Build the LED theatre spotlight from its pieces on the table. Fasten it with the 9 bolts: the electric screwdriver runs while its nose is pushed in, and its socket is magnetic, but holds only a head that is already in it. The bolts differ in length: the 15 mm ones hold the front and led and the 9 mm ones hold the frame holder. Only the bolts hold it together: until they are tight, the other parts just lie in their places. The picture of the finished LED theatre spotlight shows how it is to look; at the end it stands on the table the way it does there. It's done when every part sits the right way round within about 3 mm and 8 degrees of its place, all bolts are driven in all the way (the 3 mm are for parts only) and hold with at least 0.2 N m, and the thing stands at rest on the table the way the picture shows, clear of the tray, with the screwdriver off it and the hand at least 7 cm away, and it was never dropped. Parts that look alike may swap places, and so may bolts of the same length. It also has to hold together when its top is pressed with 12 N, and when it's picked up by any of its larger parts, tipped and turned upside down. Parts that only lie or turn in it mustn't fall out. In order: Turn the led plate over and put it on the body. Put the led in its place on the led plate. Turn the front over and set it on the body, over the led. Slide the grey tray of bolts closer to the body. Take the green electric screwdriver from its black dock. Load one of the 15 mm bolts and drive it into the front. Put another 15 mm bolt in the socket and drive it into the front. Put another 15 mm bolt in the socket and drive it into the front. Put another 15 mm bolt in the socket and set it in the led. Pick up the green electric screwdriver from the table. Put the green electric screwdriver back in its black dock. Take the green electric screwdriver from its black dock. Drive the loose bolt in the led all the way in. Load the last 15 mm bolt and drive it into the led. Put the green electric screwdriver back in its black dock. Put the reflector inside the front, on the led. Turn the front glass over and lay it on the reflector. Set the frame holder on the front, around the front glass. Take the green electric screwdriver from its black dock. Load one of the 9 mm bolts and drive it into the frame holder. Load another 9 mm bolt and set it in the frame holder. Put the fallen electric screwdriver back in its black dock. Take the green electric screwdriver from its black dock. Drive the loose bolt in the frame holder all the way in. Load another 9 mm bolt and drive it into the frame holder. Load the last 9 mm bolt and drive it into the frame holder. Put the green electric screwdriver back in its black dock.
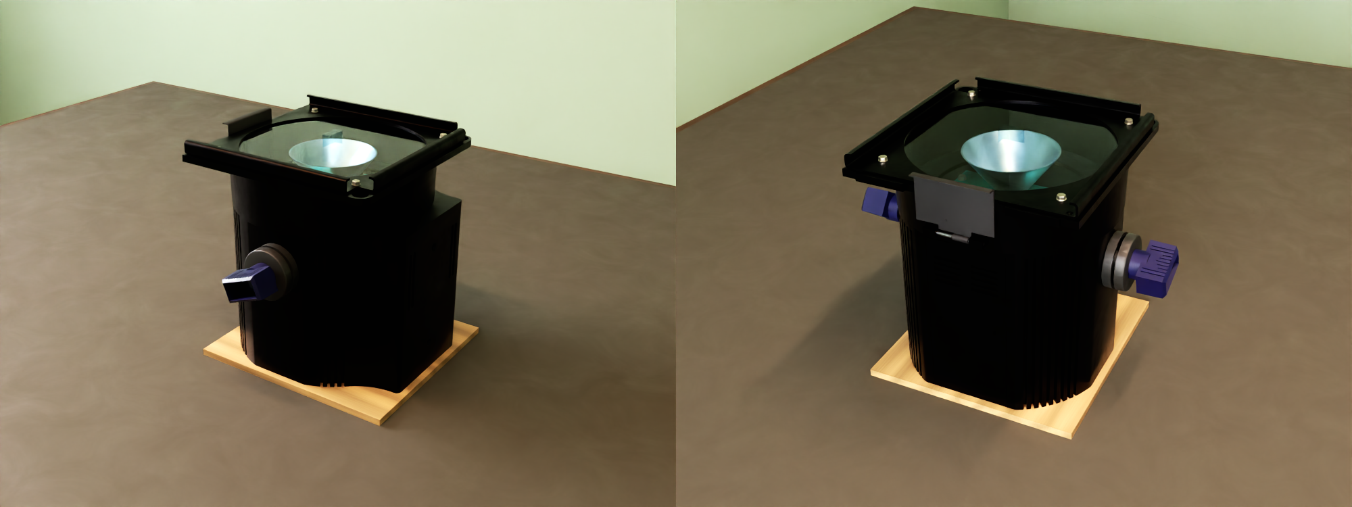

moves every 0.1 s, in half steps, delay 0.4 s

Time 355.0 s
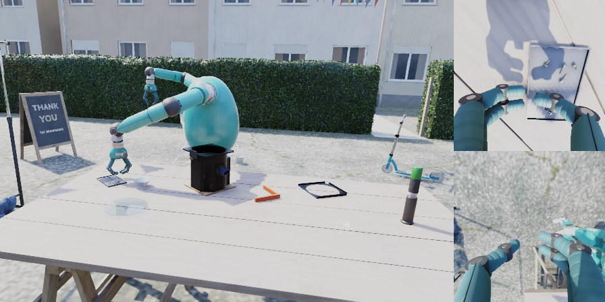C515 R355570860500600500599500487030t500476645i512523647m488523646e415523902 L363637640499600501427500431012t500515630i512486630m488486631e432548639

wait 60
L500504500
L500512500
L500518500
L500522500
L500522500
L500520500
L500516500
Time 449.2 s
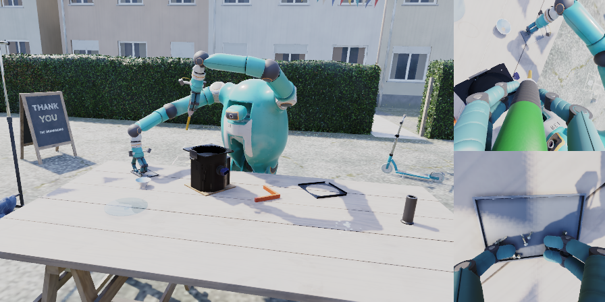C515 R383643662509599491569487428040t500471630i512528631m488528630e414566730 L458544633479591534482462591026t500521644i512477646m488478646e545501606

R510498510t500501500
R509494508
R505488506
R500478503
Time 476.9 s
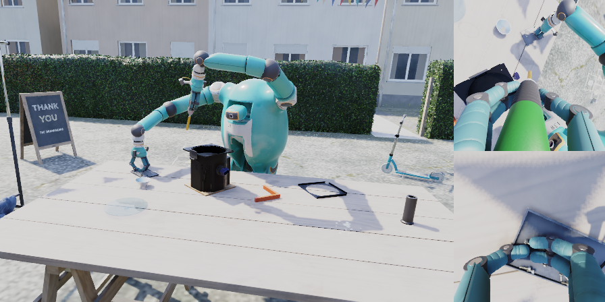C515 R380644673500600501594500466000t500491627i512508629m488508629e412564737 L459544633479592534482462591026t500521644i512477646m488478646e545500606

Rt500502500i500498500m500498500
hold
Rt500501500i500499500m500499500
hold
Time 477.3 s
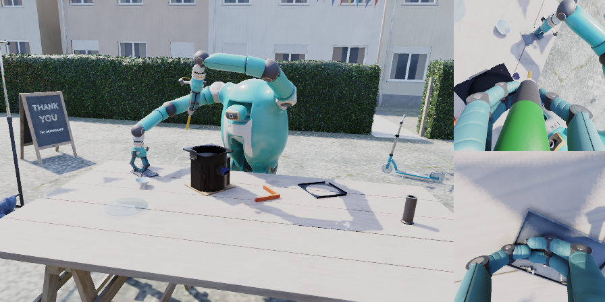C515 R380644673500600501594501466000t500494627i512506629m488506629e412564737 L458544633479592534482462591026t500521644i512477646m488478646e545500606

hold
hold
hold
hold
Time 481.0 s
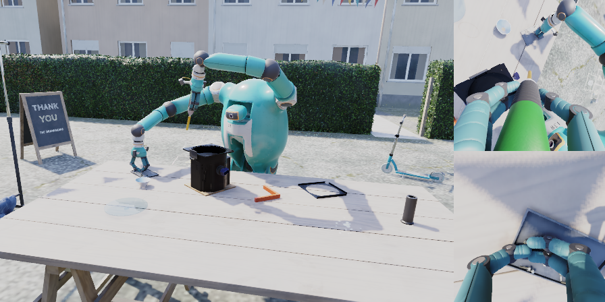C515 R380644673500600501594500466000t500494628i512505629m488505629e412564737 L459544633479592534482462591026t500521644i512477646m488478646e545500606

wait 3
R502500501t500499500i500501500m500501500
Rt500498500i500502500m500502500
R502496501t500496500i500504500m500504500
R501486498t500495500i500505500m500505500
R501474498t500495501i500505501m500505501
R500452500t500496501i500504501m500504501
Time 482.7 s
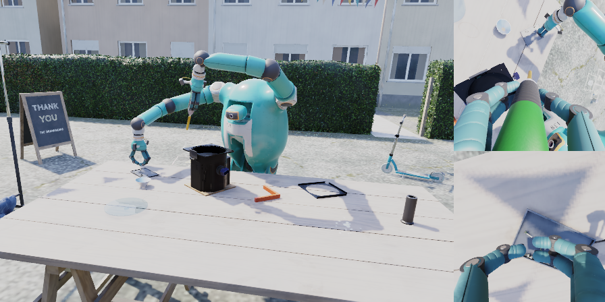C515 R381636673500600501594500466009t500486629i512512630m488512630e410561739 L459544633479591534482462591026t500521644i512477646m488478646e545500606

R500500500
hold
hold
hold
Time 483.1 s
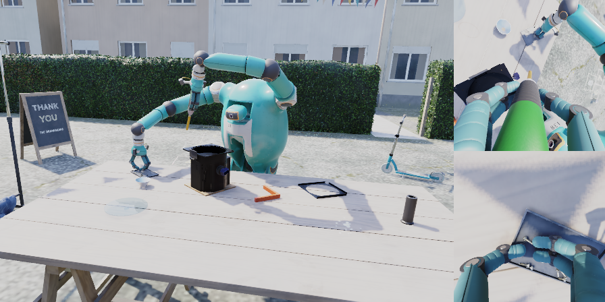C515 R381642673501600501594500466009t500486629i512513630m488512630e411563738 L458544633479592534482462591026t500521644i512477646m488478646e545500606

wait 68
R500500500500502500500
R500504500500508500500
R503508500500514500500
R502508501500512500500
R502506501
R502506501
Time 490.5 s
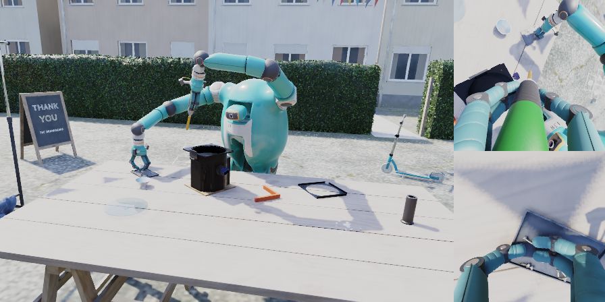C515 R381642673500600501594500465009t500486629i512513630m488512630e411563738 L459544633479592534482462591026t500521644i512477646m488478646e545500606

R502506501
hold
hold
hold
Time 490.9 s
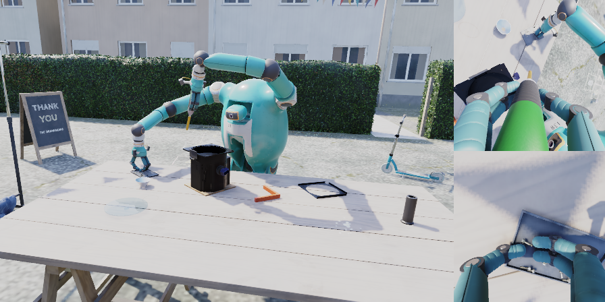C515 R381643673501600501591500459009t500486629i512513630m488512630e412564737 L458544633479592534482462591026t500521644i512477646m488478646e545500606

R500504500t500502500i500499500m500499500
Rt500504499i500497499m500497499
Rt500505498i500496498m500496498
hold
Rt500503499
R502502501i500498500m500498500
hold
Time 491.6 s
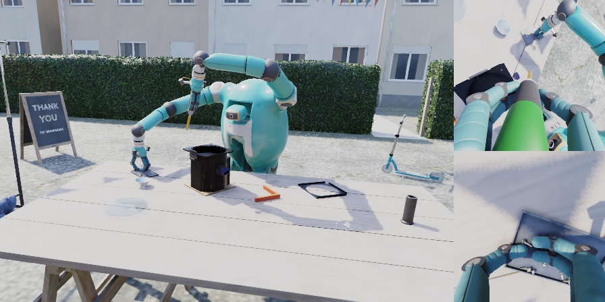C515 R381644673500600501591500459004t500489628i512511630m488511630e412565737 L459544633479591534482462591026t500521644i512477646m488478646e545500606

R500500500t500502500m500498500
Ri500498500
Rt500502500m500498500
Rt500502500i500498500
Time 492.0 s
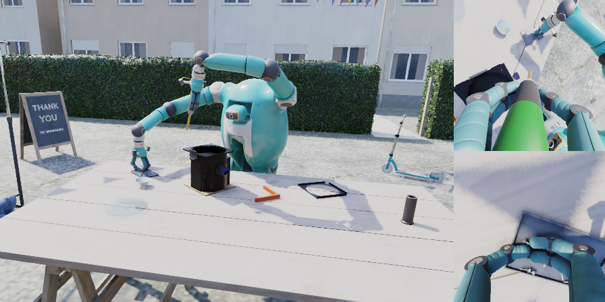C515 R381644673500600501591500459000t500492627i512508628m488508628e412565737 L459544633479592534482462591026t500521644i512477646m488478646e545500606

Rm500498500
Rt500502500i500498500
Rt500500501i500500501m500500501
hold
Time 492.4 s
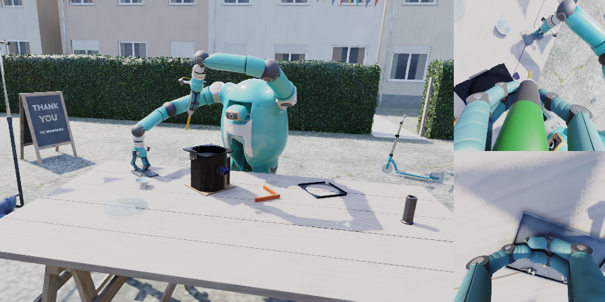C515 R381644673500600501591500459000t500494627i512506629m488506629e412565737 L459544633479592534482462591026t500521644i512477646m488478646e545500606

Rt500501500i500499500m500499500
hold
hold
hold
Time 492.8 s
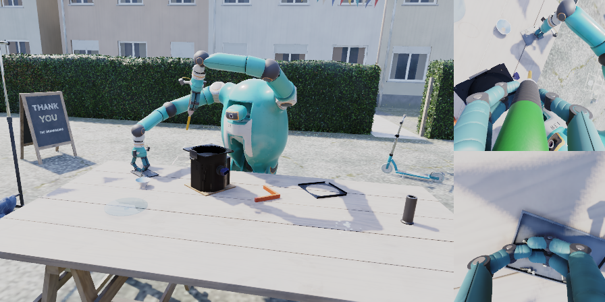C515 R381644673500600501591500459000t500495628i512506629m488506629e412565737 L459544633479592534482462591026t500521644i512477646m488478646e545500606

hold
hold
hold
hold
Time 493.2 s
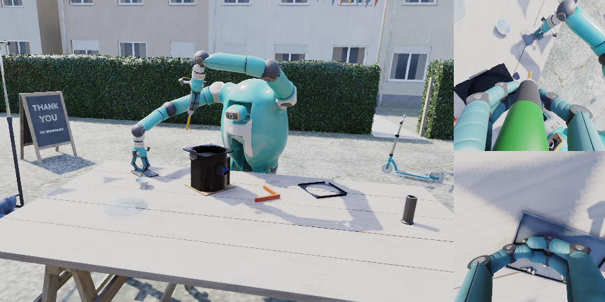C515 R381644673500600501591500459000t500495628i512505629m488505629e412565737 L459544633479592534482462591026t500521644i512477646m488478646e545500606

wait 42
R500500500
R500494500
R500486500
R506470499492518497500
R514458500487538491500
R524450500481560482500
R534442497477576474500
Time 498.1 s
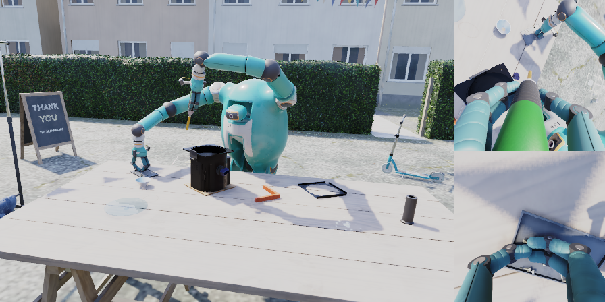C515 R381643673501600501591500459000t500495628i512505629m488505629e412564737 L458544633479591534482462591026t500521644i512477646m488478646e545500606

R542442495477582467500
R551448494480582462500
R556456493484580457500e503494558
R560460491484578453500
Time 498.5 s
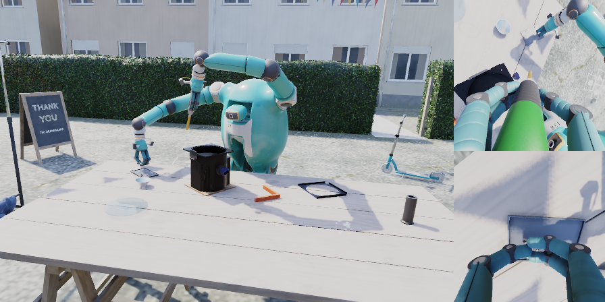C515 R385634673508599488572486431000t500495628i512505629m488505629e410562745 L459544633479591534482462591026t500521644i512477646m488478646e545500606

R562458492488576448500
R562460495491572443500
R561460493495570438500
R560462491495566433500
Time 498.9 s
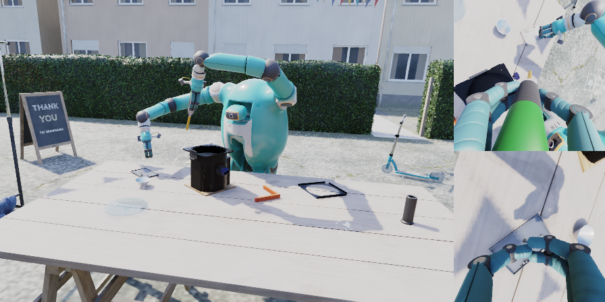C515 R397622670521591465512462408000t500495628i512505629m488505629e410561759 L459544633479591534482462591026t500521644i512477646m488478646e545500606

R560460491498562430500
R563462490500558427500e514504539
R563462490502552423500
R560462491503548422500
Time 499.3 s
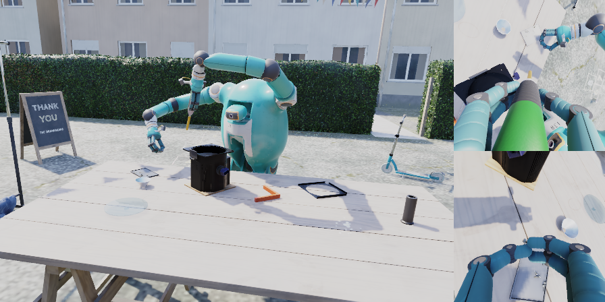C515 R411613668534576445448467421000t500495628i512505629m488505629e413561770 L459544633479591534482462591026t500521644i512477646m488478646e545500606

R562460492506542419500
R562460492507538417500
R560462491507532417500
R556464490507526420500
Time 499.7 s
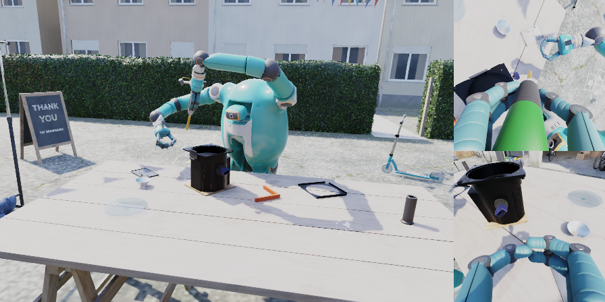C515 R425604666544555429412508453000t500495628i512505629m488505629e416562779 L459544633479591534482462591026t500521644i512477646m488478646e545500606

R543472491506516436500
R527482492504508459500t500502500i500499500m500498500
R515490496502504480500t500502499m500498499
Rt500501500m500499500
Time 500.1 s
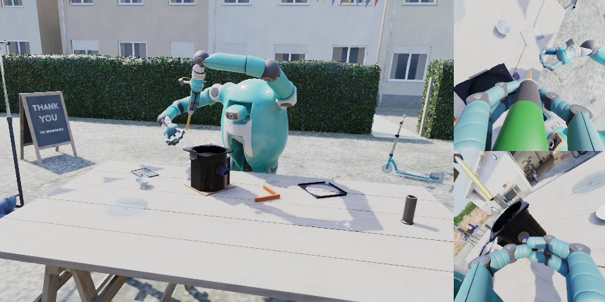C515 R438595663549530418425563478000t500495628i512505629m488505629e420567784 L459544633479591534482462591026t500521644i512477646m488478646e545500606

R500500500498500499500t500502499i500498499m500498499
hold
Rt500503498m500497499
Ri500497499
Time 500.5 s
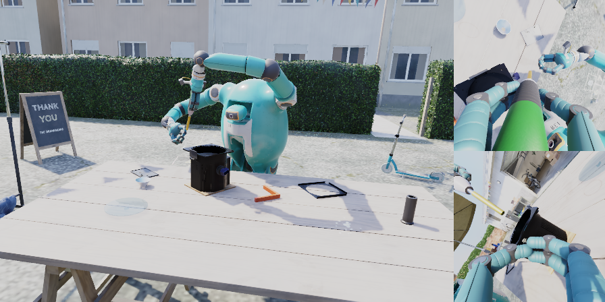C515 R443591662550519416444581485000t500496628i512505629m488505630e422571785 L458544633479591534482462591026t500521644i512477646m488478646e545500606

hold
hold
Rt500503498
hold
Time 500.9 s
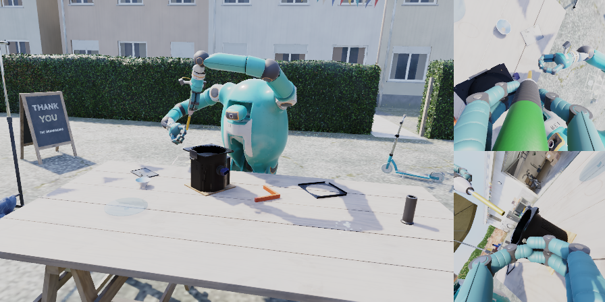C515 R443591662551518416444581484000t500496628i512505629m488504630e422571785 L458544633479592534482462591026t500521644i512477646m488478646e545500606

Rm500497499
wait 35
Li500518494
hold
hold
hold
hold
hold
hold
hold
hold
hold
hold
hold
hold
hold
hold
hold
hold
hold
hold
R502502497 L500500503
R508506489501500498500e492496487 L497514508
R514510476502502497500 L492532511501500498500
R517514465502502497500 L488538514500500497500
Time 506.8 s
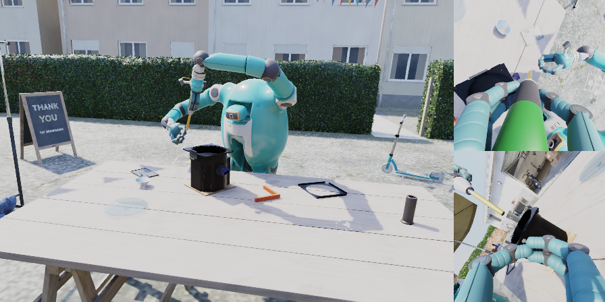C515 R443591662551518416444581484000t500496628i512504630m488504630e422571785 L458544633479592534482462591026t500521644i512477646m488478646e545500606

R519512462502502497500 L489530512
R516504470 L495514507
R509494480 L500502503
R508486486
